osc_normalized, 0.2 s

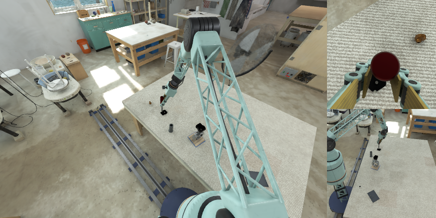R 839 407 149, -8 39 -92, 98 20 0, 34. Base. Head 12 50. Camera 55 226 1014, 63 13 -77, 21 -98 0

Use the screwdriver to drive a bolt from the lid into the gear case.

[0.000, 0.000, -0.010, 0.000, 0.000, 0.000, 0.77, 0.000, 0.000, 0.000, 0.000, 0.000]
